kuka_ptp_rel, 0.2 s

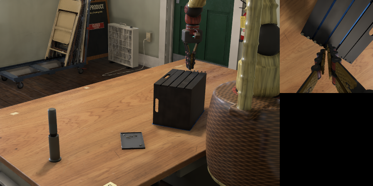R joints 27 19 35 84 0 41 5, 557 -264 229, 0 0 -100, 53 85 0, 4. Torso joints 311. Base. Camera -644 1264 778, 67 -66 -34, -70 -72 1

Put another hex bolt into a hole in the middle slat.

PTP_REL {A1 0.01, A2 0.11, A3 0.19, A4 0.06, A5 0.00, A6 -0.36, A7 -0.01}
GRIP(0.0)
